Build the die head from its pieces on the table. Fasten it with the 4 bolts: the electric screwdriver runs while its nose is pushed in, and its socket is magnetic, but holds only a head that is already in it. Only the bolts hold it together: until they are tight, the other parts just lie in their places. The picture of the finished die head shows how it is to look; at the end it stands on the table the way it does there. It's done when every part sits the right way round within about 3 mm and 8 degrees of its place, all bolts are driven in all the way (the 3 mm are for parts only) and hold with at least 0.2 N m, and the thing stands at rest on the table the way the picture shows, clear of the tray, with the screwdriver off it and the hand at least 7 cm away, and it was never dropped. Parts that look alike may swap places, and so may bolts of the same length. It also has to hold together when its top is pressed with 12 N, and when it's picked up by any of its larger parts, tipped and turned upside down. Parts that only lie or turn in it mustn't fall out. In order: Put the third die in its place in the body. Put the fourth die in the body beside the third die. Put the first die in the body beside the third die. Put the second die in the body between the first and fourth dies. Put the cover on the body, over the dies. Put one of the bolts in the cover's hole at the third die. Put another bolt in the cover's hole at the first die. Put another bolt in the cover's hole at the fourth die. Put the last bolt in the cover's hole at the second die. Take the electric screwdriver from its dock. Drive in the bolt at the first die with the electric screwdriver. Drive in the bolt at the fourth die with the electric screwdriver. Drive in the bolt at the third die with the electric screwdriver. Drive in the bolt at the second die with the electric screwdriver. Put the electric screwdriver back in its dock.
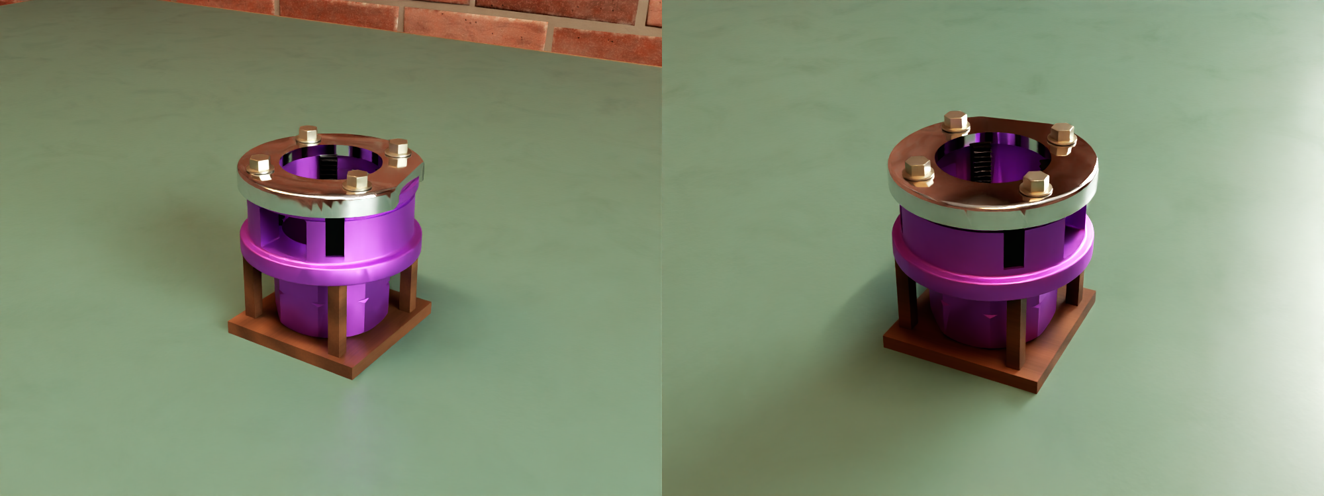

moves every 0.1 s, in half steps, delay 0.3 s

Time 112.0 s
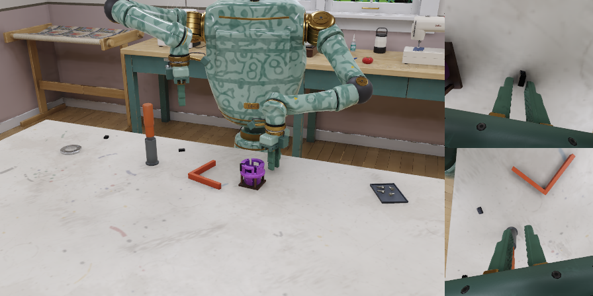C523 R468620617499600499517500402018e413548661 L544675608500600500565500576019e614612625

L502502501
hold
L500500500498498499481
hold
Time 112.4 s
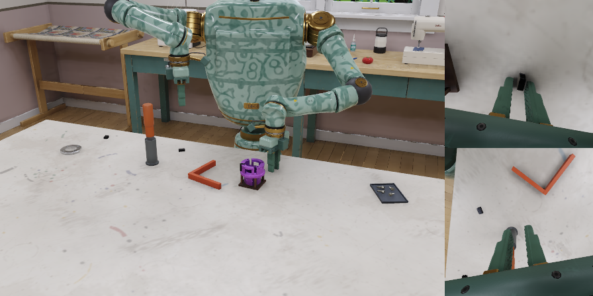C523 R468620617499600499517500402018e413548661 L544677608500600500565500576019e614613625

L500500500500500500500
hold
hold
hold
